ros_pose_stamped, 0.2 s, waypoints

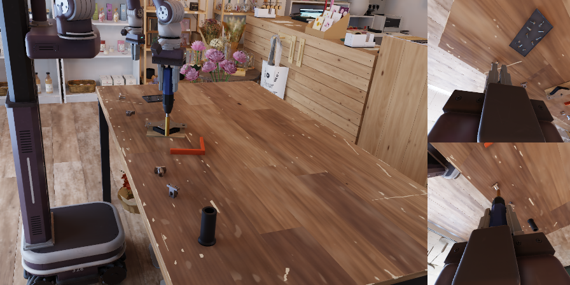R 300 -518 1069, 0 0 -100, 86 -51 0, 33. L 373 363 962, -2 -3 -100, 49 -87 2, 8. Base. Camera -37 -1694 1426, 36 84 -40, 93 -36 7
right_pose: {position: {x: 0.3004, y: -0.5184, z: 1.0686}, orientation: {x: 0.868, y: 0.497, z: -0.001, w: 0.002}}
right_gripper: {position: 0.0325}
left_pose: {position: {x: 0.3730, y: 0.3626, z: 0.9617}, orientation: {x: 0.967, y: 0.254, z: -0.012, w: 0.013}}
left_gripper: {position: 0.0081}
base: {forward: 0.0000, left: 0.0000, turn_left: 0.000}

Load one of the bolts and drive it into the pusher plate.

right_pose: {position: {x: 0.3204, y: -0.4750, z: 1.0731}, orientation: {x: 0.867, y: 0.498, z: 0.001, w: -0.001}}
right_gripper: {position: 0.0224}
left_pose: {position: {x: 0.4030, y: 0.3463, z: 0.9200}, orientation: {x: 0.931, y: 0.364, z: -0.014, w: 0.019}}
left_gripper: {position: 0.0091}
base: {forward: -0.0001, left: 0.0002, turn_left: 0.000}
